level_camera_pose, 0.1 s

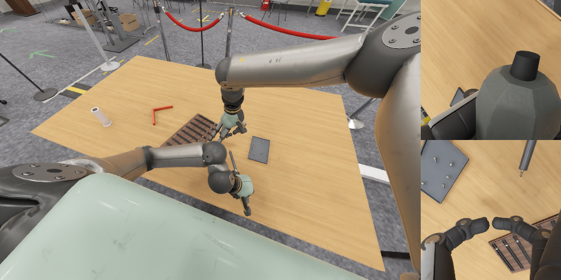R 99 508 382, 12 99 -4, -90 9 -43, 3, tips 0 -11 129, 23 99 133, 0 9 130, -23 99 132. L 163 592 163, 57 82 10, -81 58 -14, 0, tips 0 3 139, 23 33 50, 0 17 75, -23 33 49. Base. Head 20 55. Camera 638, 0 82 57, 100 0 0
R525627346512599496410509457003t500500500i500500500m500500500r500500500 L541648291557582510419558486000t500500500i500500500m500500500r500500500 B500500500 E500500

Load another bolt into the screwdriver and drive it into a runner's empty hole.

R532623348513599497426508433006t500499500i500504496m500502500r500504497 L542645293558581509422559479000t500494498i496455471m504472446r504453470
